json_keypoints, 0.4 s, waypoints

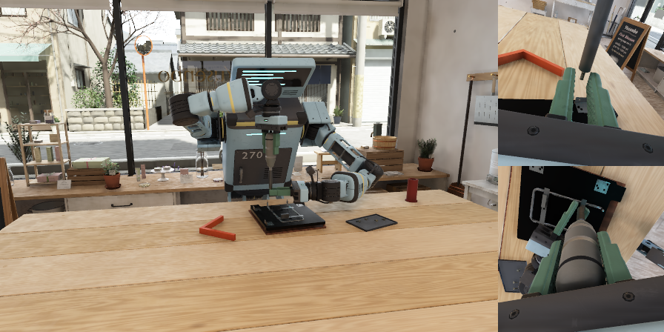R 451 -39 1013, 0 0 -100, -82 -58 0, 37. L 453 -33 862, -18 -98 -1, -98 18 2, 15. Base. Camera 1572 -287 1201, -97 15 -21, 15 99 -1
{"right": {"points": [450.9, -39.5, 1132.5, 474.0, -23.0, 1012.5, 427.7, -55.6, 1012.5]}, "left": {"points": [474.9, 84.6, 863.2, 436.3, -30.3, 862.1, 470.4, -36.5, 861.4]}, "base": [0.0, 0.0, 0.000]}

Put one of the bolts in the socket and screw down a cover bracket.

{"right": {"points": [450.8, -39.6, 1133.5, 469.8, -26.1, 1013.5, 431.6, -52.9, 1013.5]}, "left": {"points": [476.5, 95.9, 863.2, 438.1, -19.1, 861.7, 472.2, -25.2, 861.1]}, "base": [0.0, 0.1, 0.000]}
